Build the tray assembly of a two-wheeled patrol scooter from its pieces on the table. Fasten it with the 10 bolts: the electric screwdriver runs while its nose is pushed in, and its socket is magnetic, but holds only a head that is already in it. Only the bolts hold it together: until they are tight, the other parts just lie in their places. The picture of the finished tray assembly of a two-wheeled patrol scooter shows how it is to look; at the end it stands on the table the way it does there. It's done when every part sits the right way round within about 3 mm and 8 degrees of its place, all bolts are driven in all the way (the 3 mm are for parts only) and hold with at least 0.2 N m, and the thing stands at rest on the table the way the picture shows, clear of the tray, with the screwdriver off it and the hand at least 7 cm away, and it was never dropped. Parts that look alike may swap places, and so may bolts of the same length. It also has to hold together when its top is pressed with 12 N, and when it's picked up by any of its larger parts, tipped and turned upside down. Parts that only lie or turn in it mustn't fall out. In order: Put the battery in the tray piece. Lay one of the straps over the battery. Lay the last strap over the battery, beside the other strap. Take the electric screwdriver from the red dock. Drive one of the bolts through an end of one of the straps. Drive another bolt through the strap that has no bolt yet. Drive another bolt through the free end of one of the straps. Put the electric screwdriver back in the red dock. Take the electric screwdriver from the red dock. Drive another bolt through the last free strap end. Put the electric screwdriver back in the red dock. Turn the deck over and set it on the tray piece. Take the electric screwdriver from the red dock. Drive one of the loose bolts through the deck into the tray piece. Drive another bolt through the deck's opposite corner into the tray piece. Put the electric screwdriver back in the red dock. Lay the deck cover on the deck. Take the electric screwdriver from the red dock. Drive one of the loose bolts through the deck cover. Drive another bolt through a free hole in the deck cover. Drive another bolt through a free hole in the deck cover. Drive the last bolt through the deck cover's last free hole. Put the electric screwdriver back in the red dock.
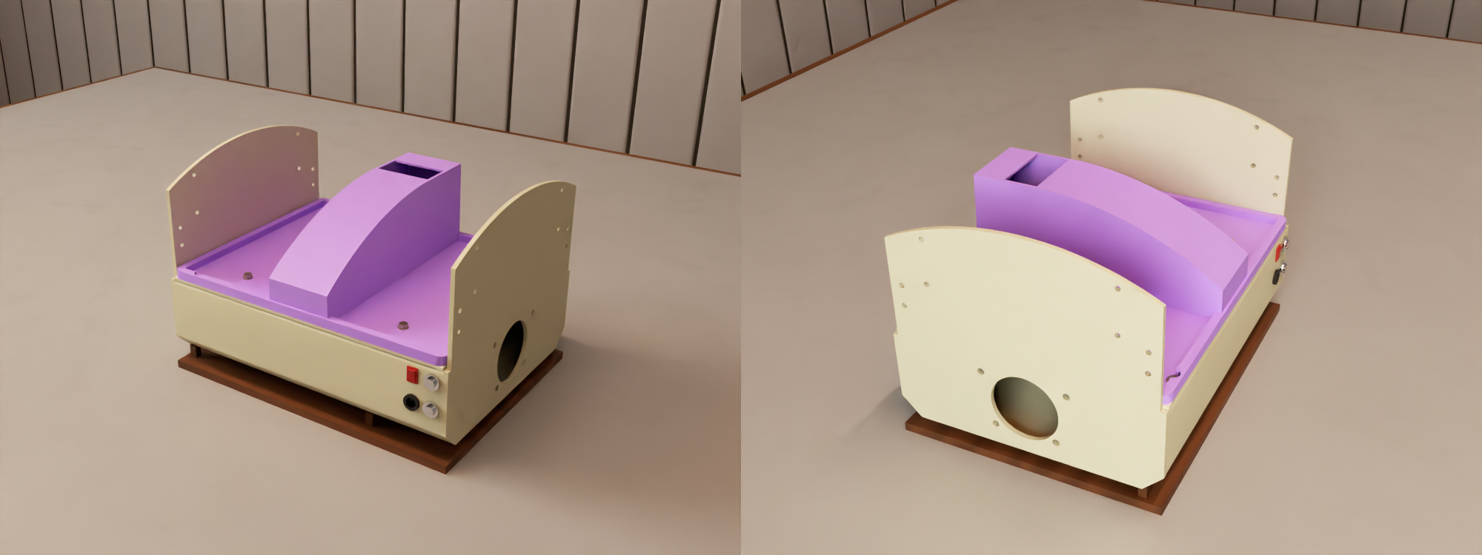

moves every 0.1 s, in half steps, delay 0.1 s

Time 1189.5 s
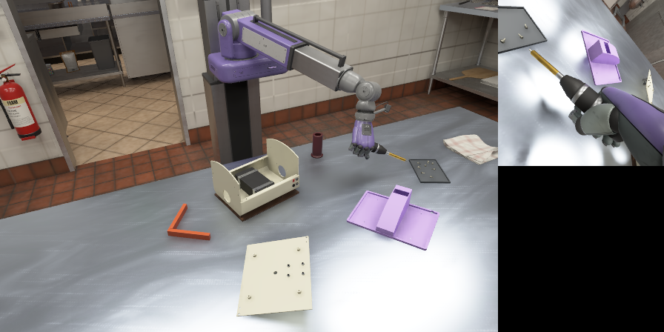C532 R597658517482593532500532405000t537565602i519531575m505529574r491526568l480528564e586597544

Rl504502496 B521522500
B512512500
Rr500503485
hold
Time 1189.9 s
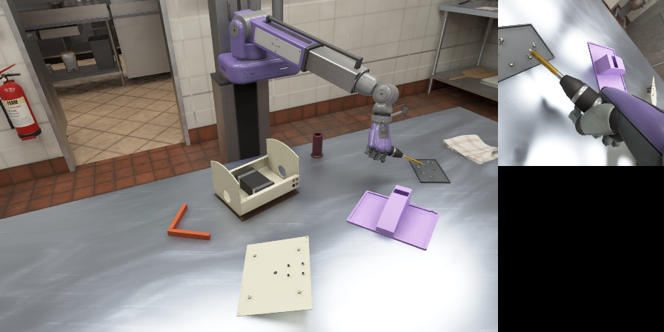C532 R606659513482593532500533406000t537565602i519531575m505529574r491526568l480529564e594596541

Rt497510494m500499499
hold
hold
Ri500499477
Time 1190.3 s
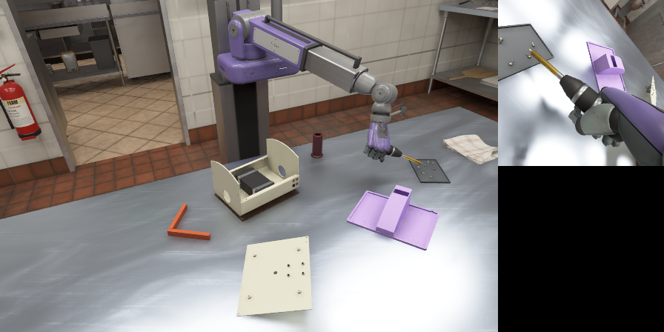C532 R606659513482593532500533405000t537565602i519531575m505529574r492526568l480529564e594597541

hold
Rl504501496
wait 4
Rt498510494m500500499
hold
hold
R496502501
R493516504
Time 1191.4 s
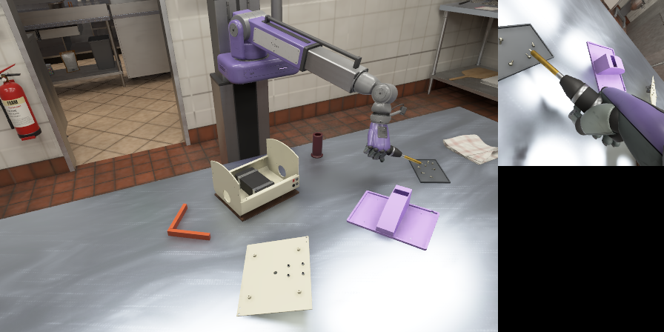C532 R606659513482593532500533405000t537565603i519531575m505529574r492526568l480529564e594597541

R491526505t497510493
R493524504
R494516502m500501499
hold
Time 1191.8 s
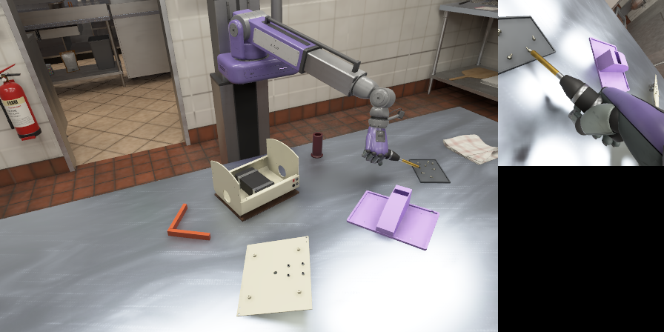C532 R604664513482593532500533406000t537565602i519531575m505529574r492526568l480529564e593601541

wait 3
Rm500500499
Rt496510494
hold
hold
Rm500499499l504500496
hold
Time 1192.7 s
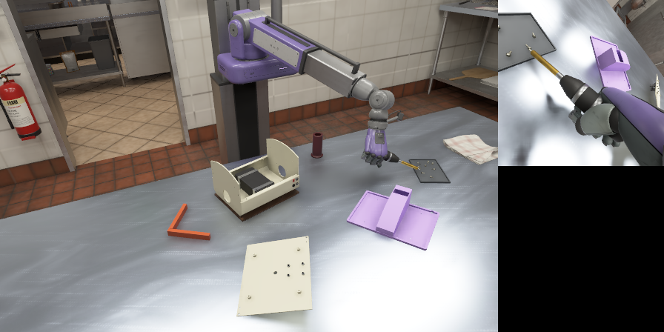C532 R604665513482593532500533405000t537565602i519531575m505529574r492526568l480528564e593602541

hold
hold
Rl504501496
Ri501499477
hold
Rr500503486
Rm501500499
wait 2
Rt497509494
hold
Rm500500499l504502496
hold
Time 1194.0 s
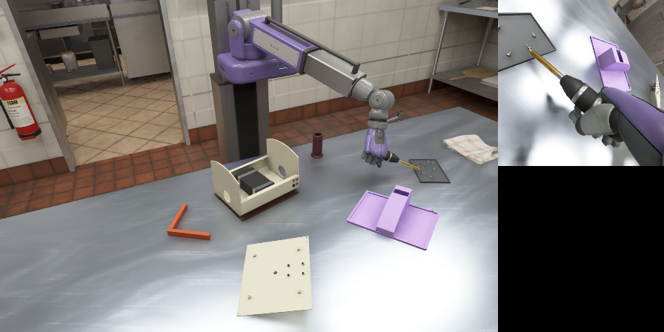C532 R604665513482593532500533405000t537565602i519531575m505529574r492526568l480529564e593602541

Rm499500499
hold
hold
hold
Rt498509494
Rm500501499
hold
Rl504501496
Ri500499477
hold
hold
hold
Rm500500498
hold
Rt497509495m501499499r500502485
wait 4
Rt496510494
hold
Rm499500499
hold
hold
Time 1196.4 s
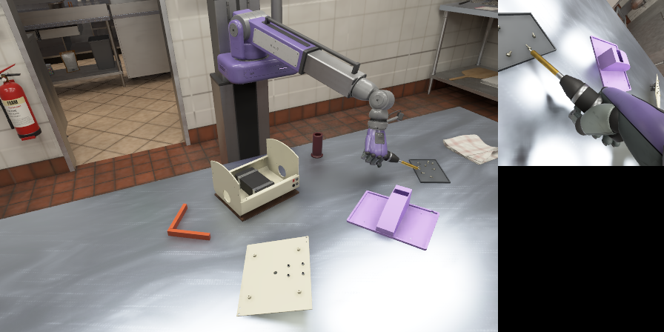C532 R604665513482593532500533405000t537565602i519531575m505529574r492526568l480529564e593602541

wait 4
Rl504500496
Rm501500499
Rt497510494
hold
Rl504501496
hold
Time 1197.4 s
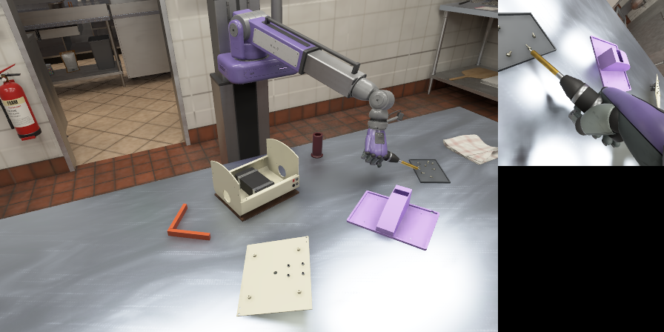C532 R604665513482593532500533405000t537565602i519531575m506529574r492526568l480528564e593602541

hold
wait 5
R501500497m499500498l504502496
R506504494
R510506492
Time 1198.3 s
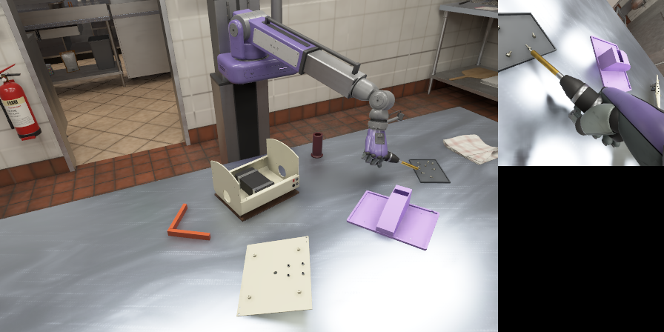C532 R605665513482593532500533406000t537565602i519531575m505529574r492526568l480529564e593602541

R508508493r499503485
R505506496t498510493
R504504499
R504500501m501500499r500503485
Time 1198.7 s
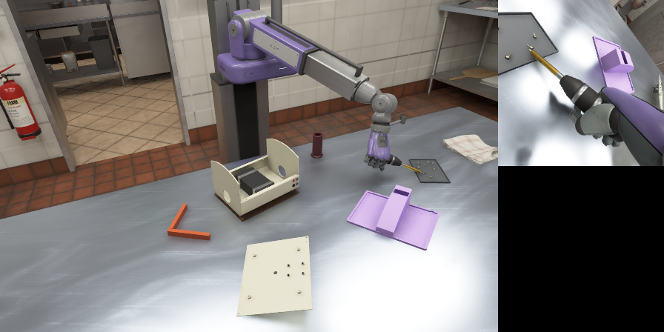C532 R607667512482593532500533406000t537565602i519531575m505529574r491526568l480529564e595604539

R506500500
R508498499i501499477
R510498499
R516498499
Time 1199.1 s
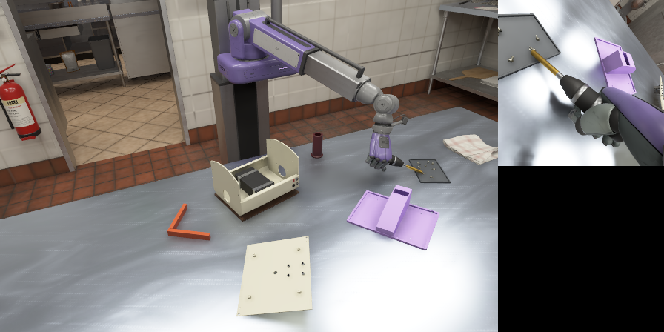C532 R609668512482593532500533405000t537565602i519531575m506529574r492526568l480529564e597605539

R522498497t497510494
R527496497
R527496497
R528496497
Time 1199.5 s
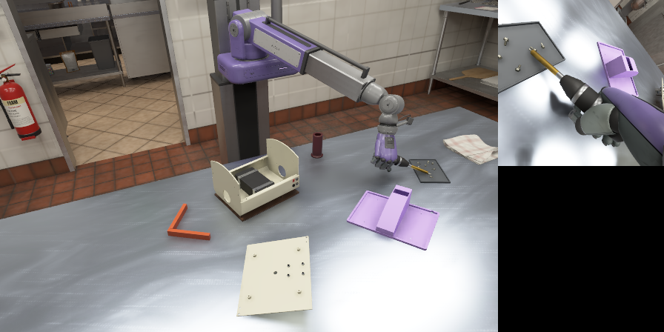C532 R613668511482593532500533405000t537565602i519531575m506529574r492526568l480529564e600605538

R528496497
R528496497
R527496497t496510494m499500499
R524496496l504501496
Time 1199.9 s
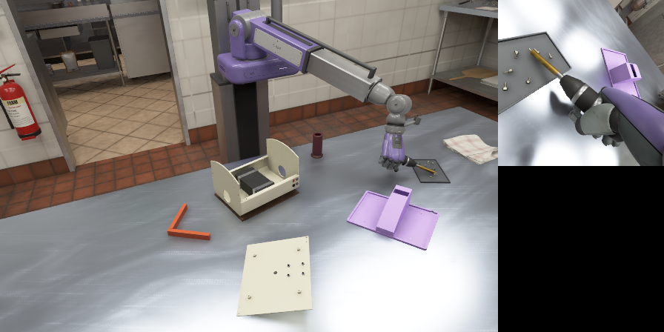C532 R620668510482593532500533405000t537565602i519531575m506529574r492526568l480529564e607605537

R518496498
R510496499i500499477
hold
hold
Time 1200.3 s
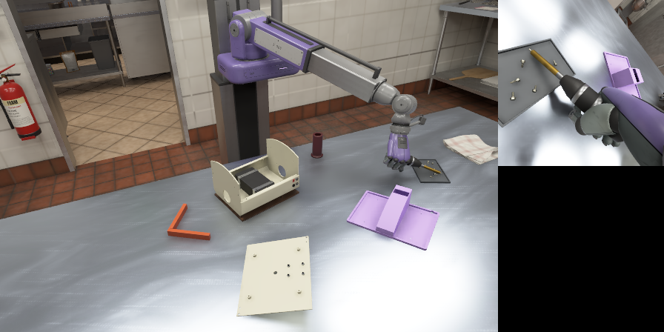C532 R623668509482593532500533405000t537565602i519531575m506529574r492526568l480529564e610605536

Rm501500500
hold
hold
Rl504500495
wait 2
Rm500500499
R500496500
R503496501l504501496
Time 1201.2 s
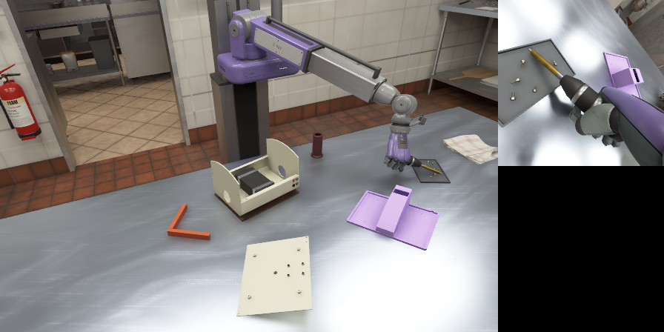C532 R623668509482593532500533405000t537565602i519531575m506529574r492526568l480528564e610605536

R504496501
R506496500
R506496498
R504496499
